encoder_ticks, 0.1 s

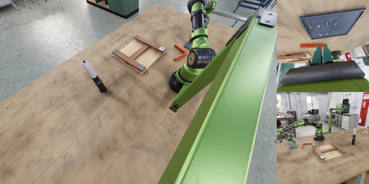R joints 51 68 -53 65 -16 142 107, 115 -390 66, -8 67 -74, -99 -11 1, 10. Camera 19 449 527, 29 -37 -88, -79 -61 0
2623,2819,1440,2791,1867,3669,3263,10

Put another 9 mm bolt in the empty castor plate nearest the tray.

2631,2826,1448,2783,1863,3678,3263,10
